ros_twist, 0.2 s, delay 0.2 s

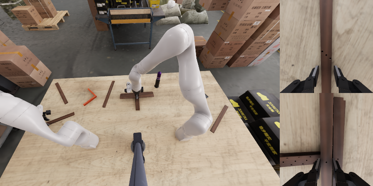R 404 -16 52, 13 -1 -99, 99 0 13, 28. L 222 699 36, 0 1 -100, -93 -37 -1, 38. Camera -89 -5 814, 56 -4 -83, -7 -100 0

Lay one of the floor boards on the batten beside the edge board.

right_twist: {linear: {x: 0.011, y: 0.000, z: -0.012}, angular: {x: 0.00, y: 0.00, z: 0.05}}
right_gripper: {position: 0.018}
left_twist: {linear: {x: 0.000, y: 0.000, z: 0.000}, angular: {x: 0.00, y: 0.00, z: 0.00}}
left_gripper: {position: 0.038}
